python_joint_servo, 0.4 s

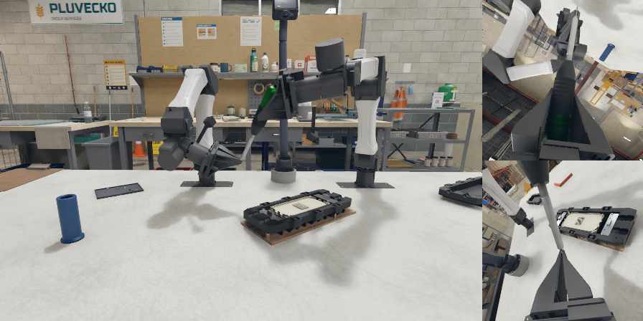R joints -12 -4 135 68 27 92, 283 -171 145, 4 90 -43, 91 -21 -35, 2. L joints 37 17 82 13 26 -1, 342 -106 278, -23 -96 -17, 93 -16 -33, 35. Camera 1019 -143 312, -97 -3 -22, -3 100 0
right.servo_j([-0.203, -0.066, 2.353, 1.178, 0.476, 1.609])
right.gripper.move(0.002)
left.servo_j([0.649, 0.301, 1.434, 0.231, 0.449, -0.019])
left.gripper.move(0.035)

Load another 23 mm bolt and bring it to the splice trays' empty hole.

right.servo_j([-0.203, -0.066, 2.353, 1.178, 0.458, 1.609])
right.gripper.move(0.000)
left.servo_j([0.648, 0.301, 1.435, 0.229, 0.448, -0.019])
left.gripper.move(0.025)
